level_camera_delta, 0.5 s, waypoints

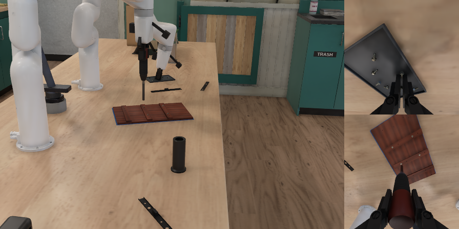R -109 340 1537, -1 100 1, -23 1 -97, 34. L -60 562 2001, -20 98 6, -11 4 -99, 4. Camera 593, 1 37 93, 100 -2 0

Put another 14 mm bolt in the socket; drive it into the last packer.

R500499500500500500466 L503500499500501500503
